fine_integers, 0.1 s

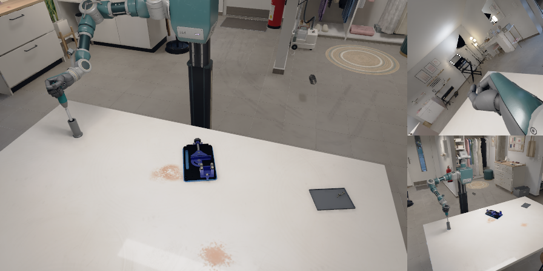R 618 -403 293, 81 58 -11, 58 -81 2, 0, tips 35 65 102, 20 41 64, 5 37 68, -9 31 65, -21 29 64. Base. Camera 1320 467 886, -71 -23 -66, -30 95 0
61831,-40348,29262,-19739,-6591,-17897,0,3491,6481,10167,2050,4112,6425,546,3667,6812,-875,3067,6524,-2075,2917,6411,0,0,0

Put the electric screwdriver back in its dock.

61790,-40332,28634,-19809,-6608,-17834,0,3470,6512,10142,1951,4778,5741,534,4322,5590,-1064,4279,5242,-2164,3922,4812,-11,4,2
